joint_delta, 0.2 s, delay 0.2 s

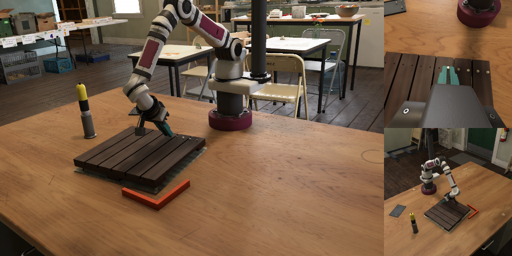R joints 2 51 91 -37 90 149, 304 -53 63, -60 -15 -79, -17 98 -6, 6. Camera 1049 673 506, -71 -59 -38, -62 78 -7

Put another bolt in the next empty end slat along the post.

R499500504502495503515
